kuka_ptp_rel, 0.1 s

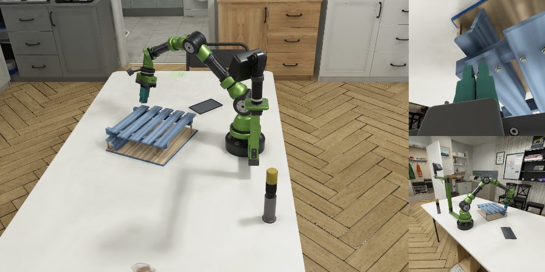R joints 16 40 -22 79 13 77 60, 475 -205 120, 20 23 -95, -76 65 0, 6. Camera 27 1501 971, 8 -85 -52, -100 -8 -3

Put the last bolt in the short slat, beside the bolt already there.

PTP_REL {A1 -0.23, A2 0.18, A3 0.04, A4 0.09, A5 0.25, A6 -0.39, A7 0.25}
GRIP(0.5)
